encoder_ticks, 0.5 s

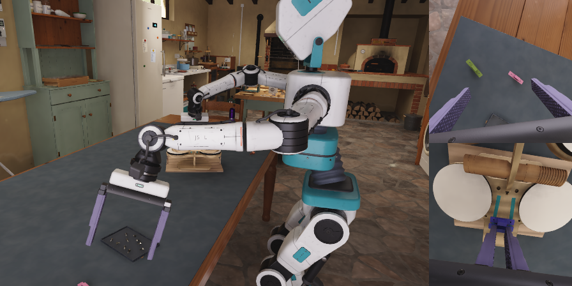R joints 99 9 -118 63 -83 78 117, 588 -127 848, 11 -23 -97, 91 42 0, 17. L joints 45 87 -49 73 73 -71 -76, 412 724 869, 17 31 -93, 88 38 29, 128. Torso joints 325. Base. Camera 24 1240 1311, 30 -91 -29, -94 -33 4
3172,2148,711,2765,1100,2932,3383,17,2557,3033,1490,2882,2876,1236,1188,128,325,0,0,2048

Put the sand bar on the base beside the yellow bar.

3158,2148,717,2759,1089,2930,3383,0,2825,2949,1144,2815,2728,1337,948,128,331,0,0,2048
